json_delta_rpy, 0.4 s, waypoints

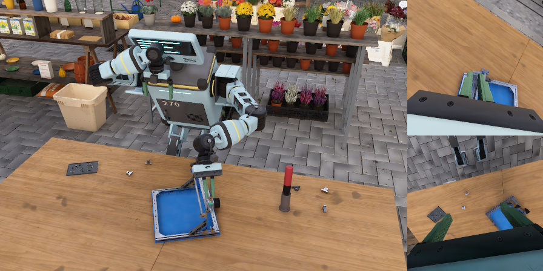R 365 -11 383, 0 -1 -100, 0 100 -1, 110. L 743 335 170, 62 28 -73, 44 -90 3, 13. Base. Camera 1898 658 1190, -81 -24 -53, -28 96 -2

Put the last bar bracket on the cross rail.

{"right": {"position": {"x": 0.1, "y": 0.1, "z": -0.2}}, "left": {"position": {"x": 22.1, "y": -6.1, "z": -17.3}, "rotation": {"roll": 2.6, "pitch": -1.4, "yaw": -0.9}, "grip": 0.00}}
